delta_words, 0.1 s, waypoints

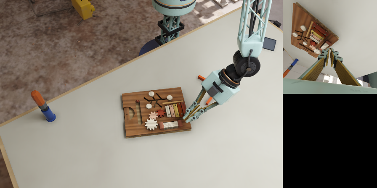R 200 989 529, -52 82 -23, 59 16 -79, 6. Base. Camera 1103, -1 83 55, 100 1 0

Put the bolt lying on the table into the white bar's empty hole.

R left 18 up 2 away 15 tipaway 7 ccw 1 tipright 7 close 5 B500500500
